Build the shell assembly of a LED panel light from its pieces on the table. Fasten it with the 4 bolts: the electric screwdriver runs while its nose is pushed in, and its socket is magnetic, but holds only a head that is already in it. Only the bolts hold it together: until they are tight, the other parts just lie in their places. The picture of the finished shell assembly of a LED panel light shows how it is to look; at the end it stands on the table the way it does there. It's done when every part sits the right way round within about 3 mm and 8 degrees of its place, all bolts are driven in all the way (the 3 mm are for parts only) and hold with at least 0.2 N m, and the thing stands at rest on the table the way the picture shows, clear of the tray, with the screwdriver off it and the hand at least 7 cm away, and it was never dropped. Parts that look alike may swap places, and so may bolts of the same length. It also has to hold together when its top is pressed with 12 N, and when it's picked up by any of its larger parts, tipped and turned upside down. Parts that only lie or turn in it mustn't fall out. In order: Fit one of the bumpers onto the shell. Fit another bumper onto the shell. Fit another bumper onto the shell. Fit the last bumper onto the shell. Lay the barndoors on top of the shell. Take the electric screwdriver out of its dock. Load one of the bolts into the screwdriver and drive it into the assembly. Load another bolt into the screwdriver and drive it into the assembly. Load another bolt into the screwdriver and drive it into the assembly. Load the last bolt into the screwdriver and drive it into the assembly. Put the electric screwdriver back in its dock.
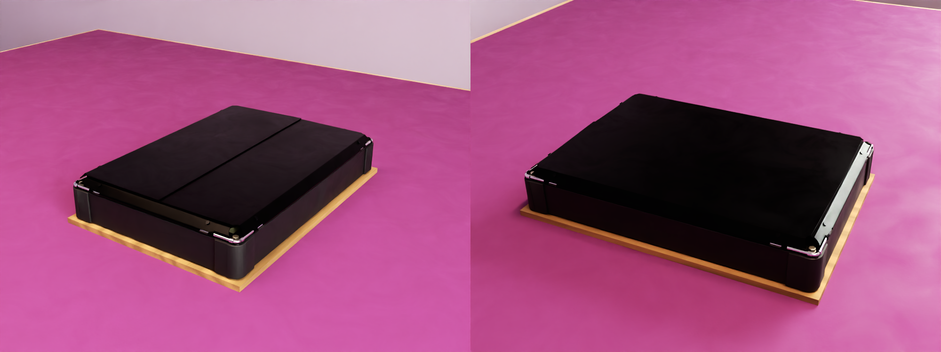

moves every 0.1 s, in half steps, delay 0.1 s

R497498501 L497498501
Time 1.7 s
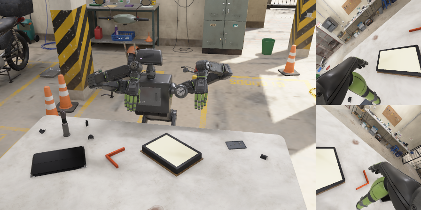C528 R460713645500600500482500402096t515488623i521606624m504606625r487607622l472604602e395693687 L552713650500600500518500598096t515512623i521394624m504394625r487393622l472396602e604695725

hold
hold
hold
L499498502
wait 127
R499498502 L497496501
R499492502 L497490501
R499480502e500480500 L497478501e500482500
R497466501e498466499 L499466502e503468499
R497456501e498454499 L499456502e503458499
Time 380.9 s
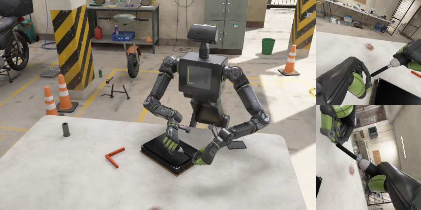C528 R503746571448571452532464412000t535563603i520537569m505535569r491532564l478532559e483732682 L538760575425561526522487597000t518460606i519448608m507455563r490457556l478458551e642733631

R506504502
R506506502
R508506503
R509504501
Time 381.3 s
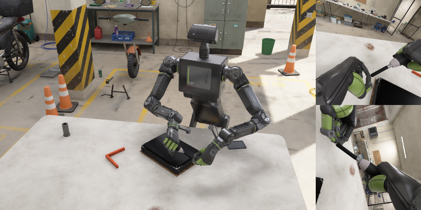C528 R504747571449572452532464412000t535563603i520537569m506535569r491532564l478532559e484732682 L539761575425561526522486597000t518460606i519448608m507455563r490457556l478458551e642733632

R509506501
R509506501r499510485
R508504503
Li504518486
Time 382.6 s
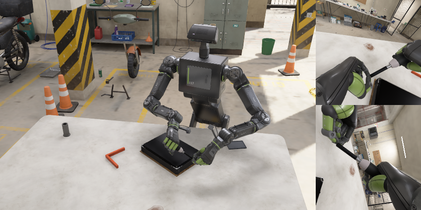C528 R504747571449571452532464412000t535563603i520537569m506535569r491532564l478532559e483732682 L538760575425561526522487597000t518460606i519448608m507455563r490457556l478458551e642733632

hold
Rm500512490 L498498503t502490494i502510493
Lt500499499i500501499
L498496503t500502500i500498500
Lt500504500i500496500
Lt500507500i499492500m500501502r500501502l500501501
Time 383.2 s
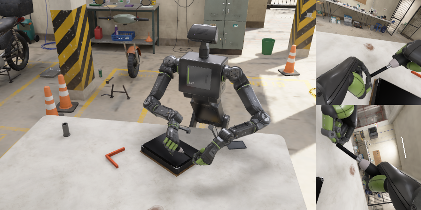C528 R504747571449571452532464412000t535563603i520537569m506535569r491532564l478532559e483732682 L538760575425561526522487597000t517461606i519447608m507455563r490457556l478458551e642733632

Lt500504500i499492500m500501506r500500504l501501504
Rl501509492 Lt500501500i499495500r500501503l501502506
Li500499500m499500506r500502506l500500504
Li500501500m499500506l500500502
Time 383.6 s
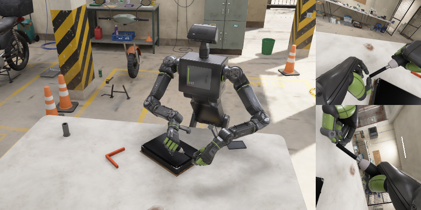C528 R504747571449571452532464412000t535563603i520537569m506535569r491531564l478532559e483732682 L538760575425561526522487597003t517466606i518439608m507456568r490458560l478460555e642733632

Lr500500503l500500502
Li500501500r500500502
Li500501500m500500501r500500502
Ll501500501
Rr498510486 Lr500500501
Rm499512491
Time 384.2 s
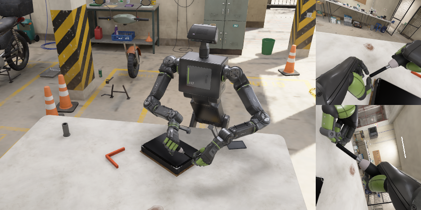C528 R504747571448571452532464412000t535563603i520537569m506535569r491531564l478532559e483732682 L538760575425561526522487597002t518465606i518440608m506457574r490460566l479460558e642733632

Ll500501501
hold
hold
hold
Ri501507489r499511486
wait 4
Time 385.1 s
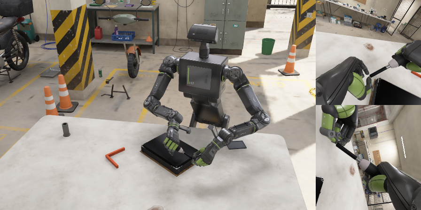C528 R504747571448571452532464412000t535563603i520537569m505535569r491531564l478532559e483732682 L538760575425561526522487597002t518465606i518440608m506457574r490460566l479461559e642733632

Rl502509493
Ri500508489m500512490
Rr499511485
Rl501509493
hold
hold
Rm500512491
Ri499508489
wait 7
Rr500511486
hold
R498494503
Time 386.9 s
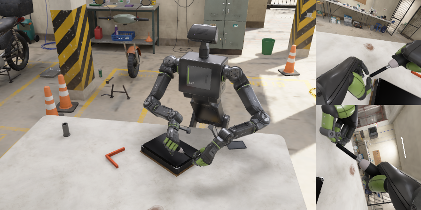C528 R504747571448571452532464412000t535563603i520537569m506535569r491532564l478532559e483732682 L538760575425561526522487597002t518465606i518440608m506457574r490460566l479461559e642733632

R492490504 L501498503
R487480508499498502500 L502500504
R487472513498498506500m500512490r499510485 L503500502
R503470524500494514500 L503500502
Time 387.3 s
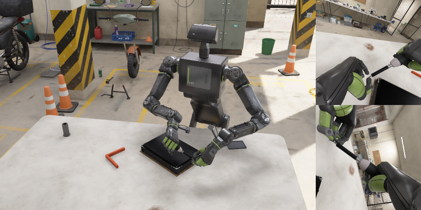C528 R502746572448571452533464413000t535563603i520537569m506535569r491532564l478532559e482731682 L538760575425561526522487597002t518465606i518440608m506457574r490460566l479461559e642733632

R530472538499490523500 L506498502
R553476546497486532500 L509496501
R573480552496484541500 L512492501
R578484556497482544500i500508489 L512492501
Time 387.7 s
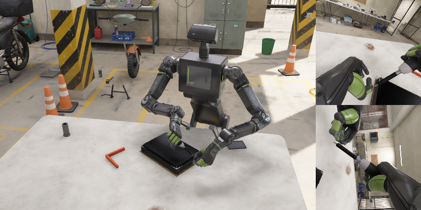C528 R507740578441560447545470416000t535563603i520537569m506535569r491532564l478532559e480731684 L540761575425561526522487597002t518465606i518440608m506457574r490460566l479461559e643733632

R580484557498482542500r498510485e509498494 L512490501
R578484556498482542500 L513488499
R578484556497482544500 L513488499
R574488555498484542500 L512490501500502500500
